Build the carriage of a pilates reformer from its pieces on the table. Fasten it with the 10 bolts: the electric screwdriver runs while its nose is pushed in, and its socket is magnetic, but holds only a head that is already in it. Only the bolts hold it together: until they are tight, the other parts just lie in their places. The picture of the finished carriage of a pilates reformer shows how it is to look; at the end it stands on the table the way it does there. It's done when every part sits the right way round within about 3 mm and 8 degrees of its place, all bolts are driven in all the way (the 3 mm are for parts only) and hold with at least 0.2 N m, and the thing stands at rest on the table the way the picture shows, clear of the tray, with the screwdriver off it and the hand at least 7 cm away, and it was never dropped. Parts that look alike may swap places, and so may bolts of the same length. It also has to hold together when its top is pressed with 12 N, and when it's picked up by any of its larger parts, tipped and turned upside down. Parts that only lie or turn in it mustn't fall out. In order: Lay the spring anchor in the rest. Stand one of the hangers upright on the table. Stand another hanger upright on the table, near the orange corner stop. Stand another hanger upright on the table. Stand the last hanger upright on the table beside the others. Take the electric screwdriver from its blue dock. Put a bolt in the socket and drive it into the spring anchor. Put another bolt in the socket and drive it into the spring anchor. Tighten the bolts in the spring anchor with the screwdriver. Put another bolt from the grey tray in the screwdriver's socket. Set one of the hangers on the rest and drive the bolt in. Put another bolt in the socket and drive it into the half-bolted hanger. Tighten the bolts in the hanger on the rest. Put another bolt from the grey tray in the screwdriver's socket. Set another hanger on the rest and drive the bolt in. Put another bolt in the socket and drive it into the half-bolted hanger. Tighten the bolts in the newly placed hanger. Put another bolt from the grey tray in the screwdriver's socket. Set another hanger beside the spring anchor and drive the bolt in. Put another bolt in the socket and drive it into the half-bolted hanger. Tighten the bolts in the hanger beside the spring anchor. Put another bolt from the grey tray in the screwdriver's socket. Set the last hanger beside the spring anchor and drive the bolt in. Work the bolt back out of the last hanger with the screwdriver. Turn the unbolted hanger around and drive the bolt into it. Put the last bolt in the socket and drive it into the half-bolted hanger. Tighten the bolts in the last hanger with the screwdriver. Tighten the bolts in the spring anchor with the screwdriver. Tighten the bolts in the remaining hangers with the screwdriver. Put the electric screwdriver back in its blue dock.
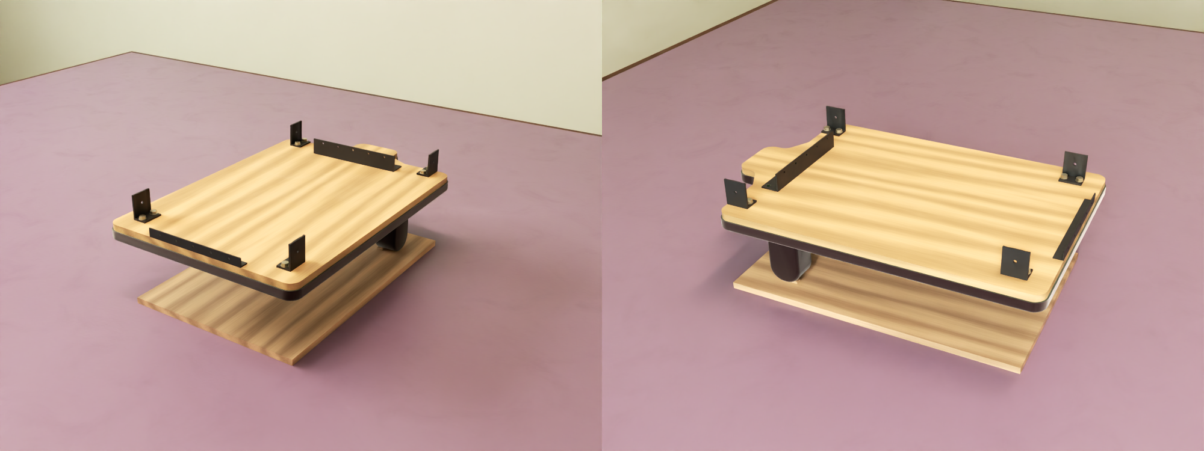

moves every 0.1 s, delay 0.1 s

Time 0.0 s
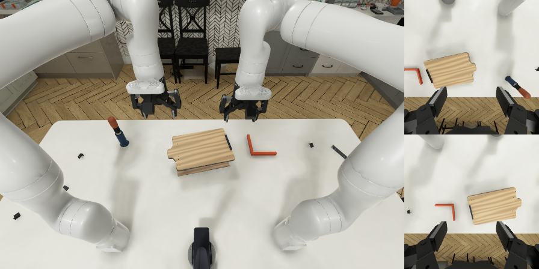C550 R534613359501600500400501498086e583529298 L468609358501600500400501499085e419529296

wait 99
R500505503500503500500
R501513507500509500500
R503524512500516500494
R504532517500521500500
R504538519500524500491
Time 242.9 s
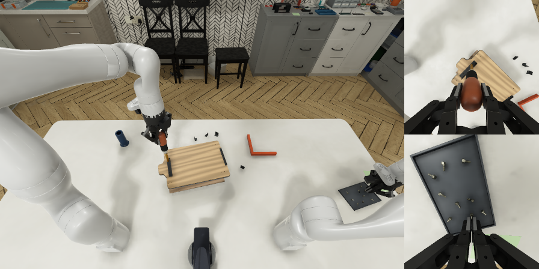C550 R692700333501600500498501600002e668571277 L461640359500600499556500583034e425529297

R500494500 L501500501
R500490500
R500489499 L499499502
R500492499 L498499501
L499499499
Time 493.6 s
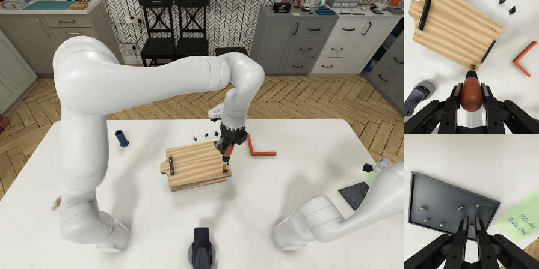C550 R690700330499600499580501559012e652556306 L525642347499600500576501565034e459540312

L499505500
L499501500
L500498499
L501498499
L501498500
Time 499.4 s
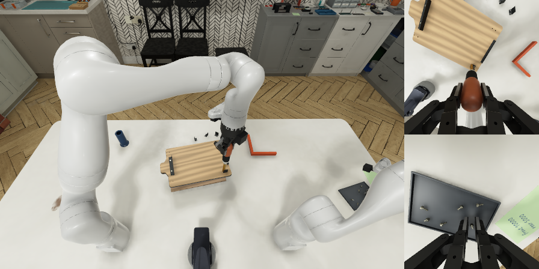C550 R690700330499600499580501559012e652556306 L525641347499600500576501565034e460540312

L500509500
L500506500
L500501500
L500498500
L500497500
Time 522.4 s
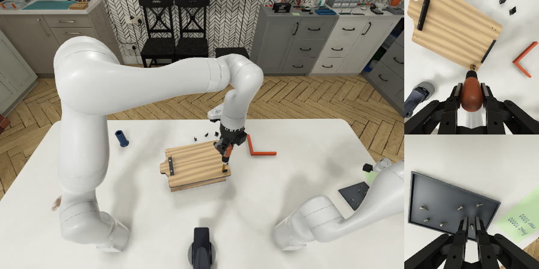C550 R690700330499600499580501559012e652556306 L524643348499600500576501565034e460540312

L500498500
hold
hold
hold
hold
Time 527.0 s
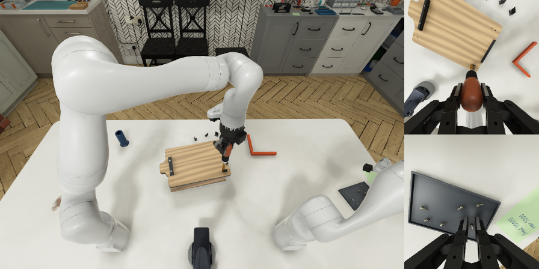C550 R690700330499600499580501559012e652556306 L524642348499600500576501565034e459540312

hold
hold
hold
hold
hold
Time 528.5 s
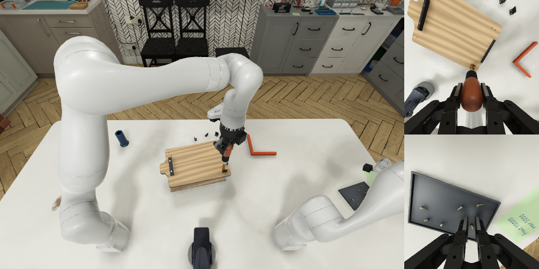C550 R690700330499600499580501559012e652556306 L524642348499600500576501565034e459540312

L500498500
L500498500
hold
hold
hold
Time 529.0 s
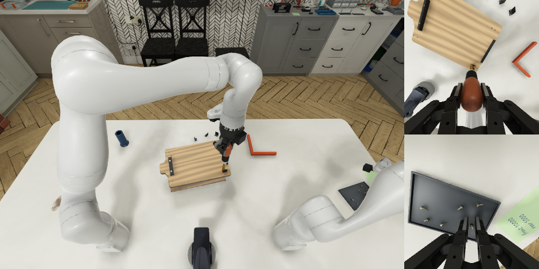C550 R690700330499600499580501559012e652556306 L524642348499600500576501565034e459540311

hold
hold
hold
hold
hold
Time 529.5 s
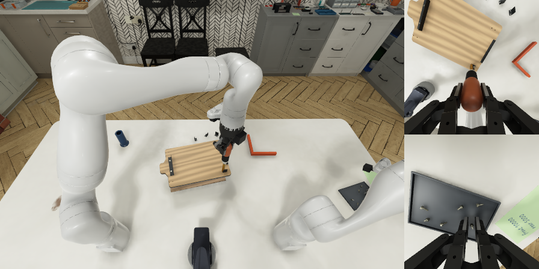C550 R690700330499600499580501559012e652556306 L524642348499600500576501565034e459540311

hold
hold
hold
hold
hold
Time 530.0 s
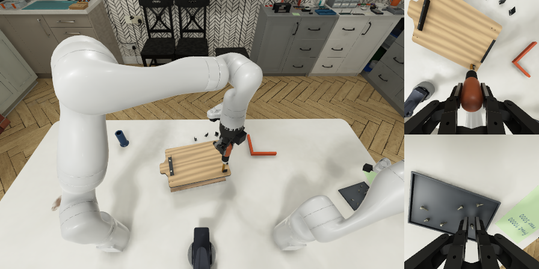C550 R690700330499600499580501559012e652556306 L524642348499600500576501565034e459540311

hold
hold
hold
hold
hold
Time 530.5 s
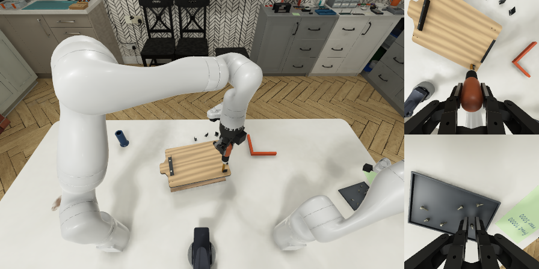C550 R690700330499600499580501559012e652556306 L524642348499600500576501565034e459540311

hold
hold
hold
hold
hold
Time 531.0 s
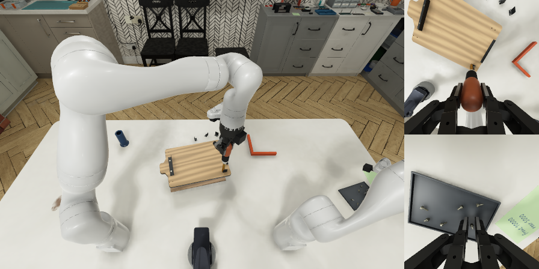C550 R690700330499600499580501559012e652556306 L524642348499600500576501565034e459540311

hold
hold
hold
hold
hold
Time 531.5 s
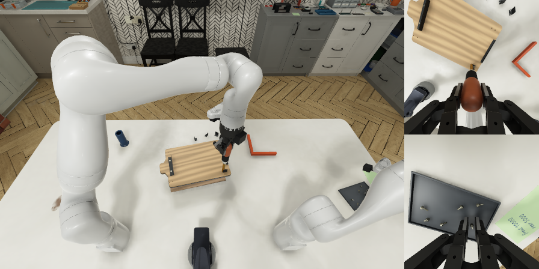C550 R690700330499600499580501559012e652556306 L524642348499600500576501565034e459540311

hold
hold
hold
hold
hold
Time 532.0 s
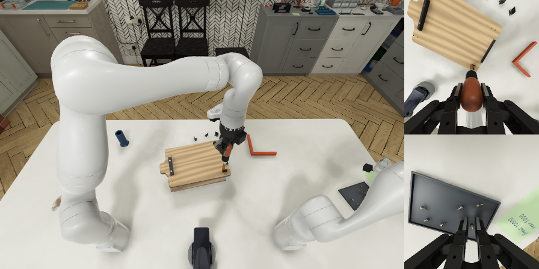C550 R690700330499600499580501559012e652556306 L524642348499600500576501565034e459540311

hold
hold
hold
hold
hold
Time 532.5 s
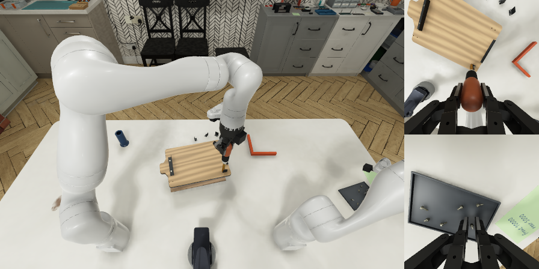C550 R690700330499600499580501559012e652556306 L524642348499600500576501565034e459540311

hold
hold
hold
hold
hold
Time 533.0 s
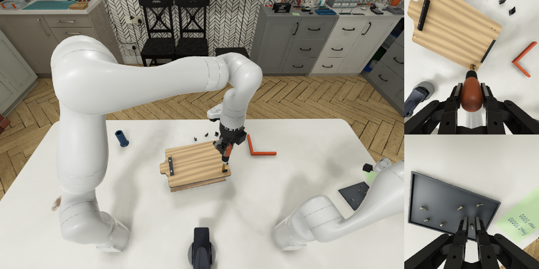C550 R690700330499600499580501559012e652556306 L524642348499600500576501565034e459540311

hold
hold
hold
hold
hold
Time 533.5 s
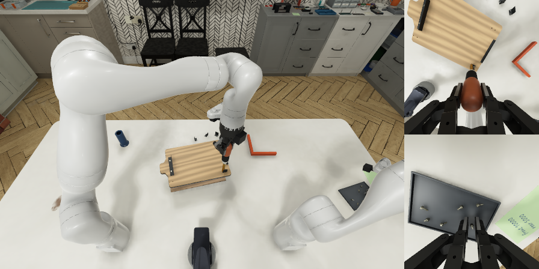C550 R690700330499600499580501559012e652556306 L524642348499600500576501565034e459540311

hold
hold
hold
hold
hold
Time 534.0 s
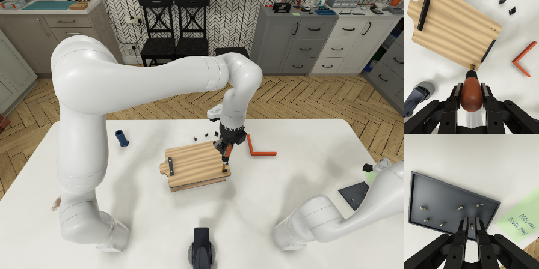C550 R690700330499600499580501559012e652556306 L524642348499600500576501565034e459540311

hold
hold
hold
hold
hold
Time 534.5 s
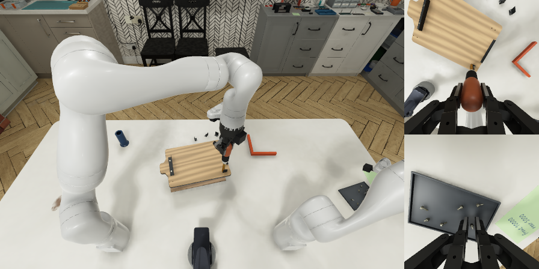C550 R690700330499600499580501559012e652556306 L524642348499600500576501565034e459540311

hold
hold
hold
hold
hold
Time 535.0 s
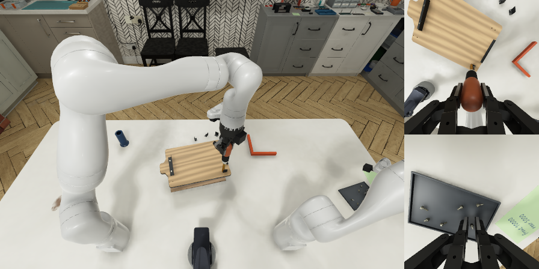C550 R690700330499600499580501559012e652556306 L524642348499600500576501565034e459540312

hold
hold
hold
hold
hold
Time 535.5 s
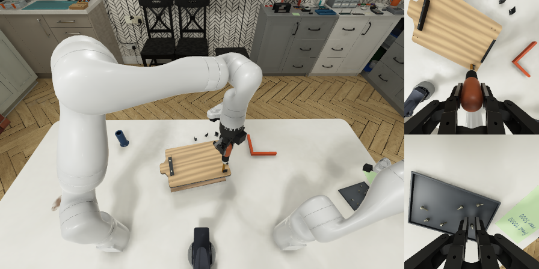C550 R690700330499600499580501559012e652556306 L524642348499600500576501565034e459540312

hold
hold
hold
hold
hold
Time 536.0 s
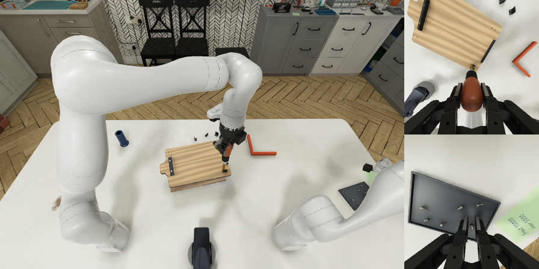C550 R690700330499600499580501559012e652556306 L524642348499600500576501565034e459540312

hold
hold
hold
hold
hold
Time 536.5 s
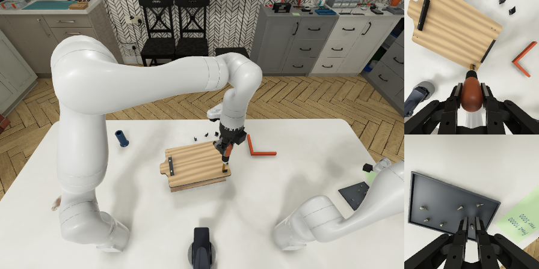C550 R690700330499600499580501559012e652556306 L524642348499600500576501565034e459540312

hold
hold
hold
hold
hold
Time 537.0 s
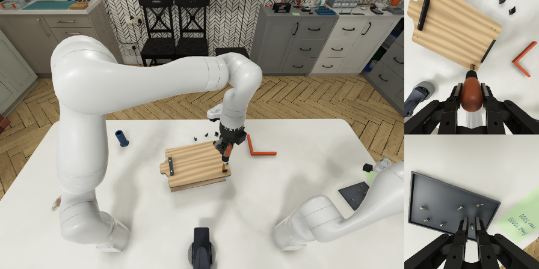C550 R690700330499600499580501559012e652556306 L524642348499600500576501565034e459540312

hold
hold
hold
hold
hold
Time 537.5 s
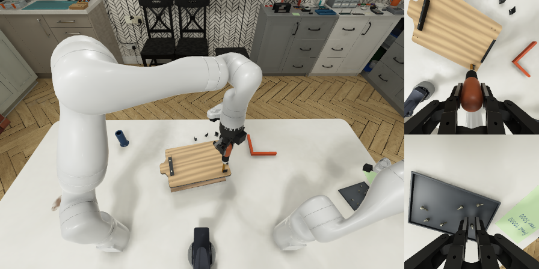C550 R690700330499600499580501559012e652556306 L524642348499600500576501565034e459540312

hold
hold
hold
hold
hold
hold
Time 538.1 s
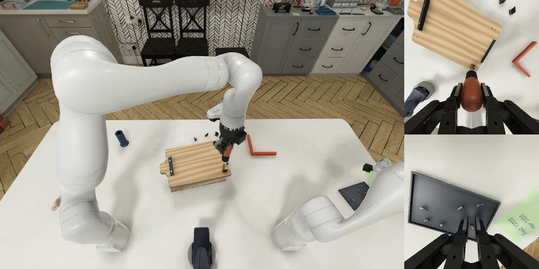C550 R690700330499600499580501559012e652556306 L524642348499600500576501565034e459540312

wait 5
R504497496500494500500 L500500500501499501500
R510493491500487500497 L500499501501497501500
R511494489500486500500 L500499501500496500500
R507499493500489500500 L500498501500495500500
R503503497500494500500 L500497500501498501500
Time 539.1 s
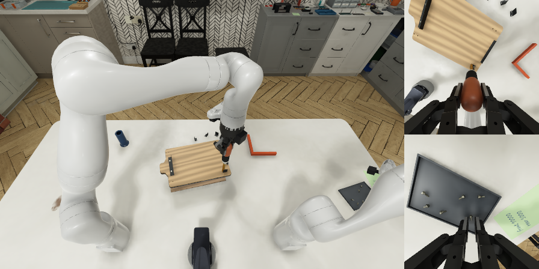C550 R693698327500600499571501570012e653556301 L524642348499600500573501568034e459540312

R501504499 L500496499501503501500
R500504501 L500495500501502500500
R499505500 L500494501500498500500
L501495500500497500500
L500497500500498500500
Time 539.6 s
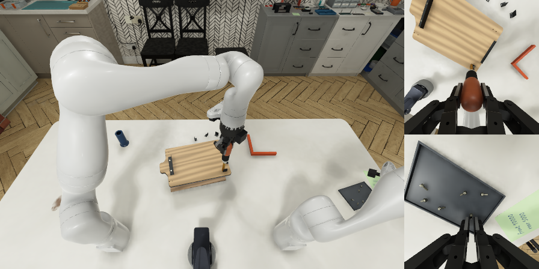C550 R694700326500600499567501574008e655557301 L524641348499600500572501569034e459540311

hold
hold
hold
hold
hold
R500501500
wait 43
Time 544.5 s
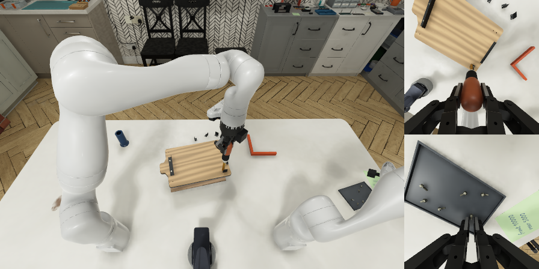C550 R694700326500600499567501574008e655557301 L524640348499600500571501570034e459540311

hold
R500501500500500500492
L503499501
L506498502
L508499502
L508500501
L505502500
L502501500
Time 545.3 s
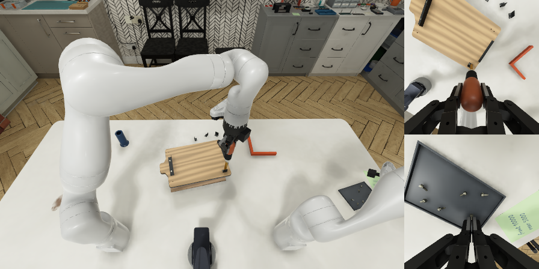C550 R694700326500600499567501574002e655557301 L527640348499600500571501570034e461541312

R499498500 L500500500
R499494500 L500500499
R500490500
R501488500 L501500500
R501492500
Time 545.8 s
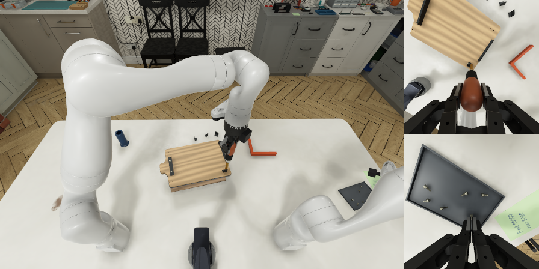C550 R693698326500600499567501574002e653556300 L528640348499600500571500570034e462541312

hold
R500500500
R500500500 L500500500
hold
hold
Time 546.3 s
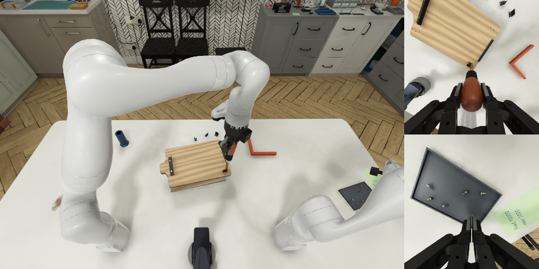C550 R694696326500600499567501574002e652555300 L528641348499600500571501570034e462542312

hold
hold
hold
hold
hold
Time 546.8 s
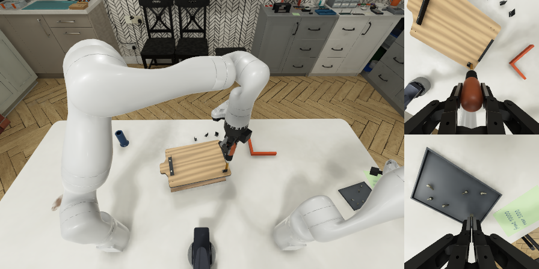C550 R694696326500600499567501574002e652555300 L528641348499600500571501570034e462542312

hold
hold
hold
hold
hold
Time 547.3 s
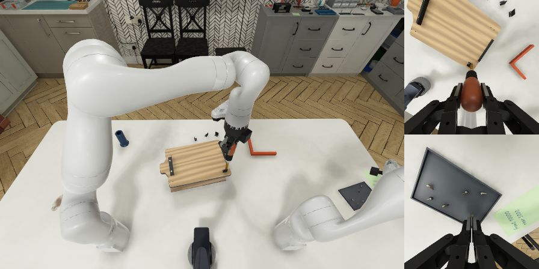C550 R694696326500600499567501574002e652555300 L528641348499600500571501570034e462542312

hold
hold
hold
hold
hold
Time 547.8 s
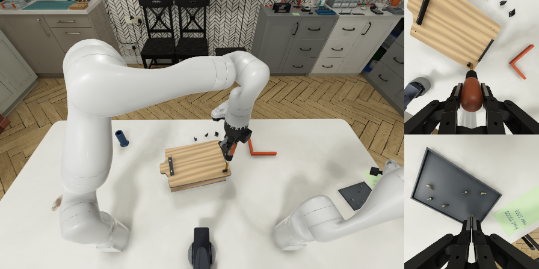C550 R694696326500600499567501574002e652555300 L528641348499600500571501570034e462542312

hold
hold
hold
hold
hold
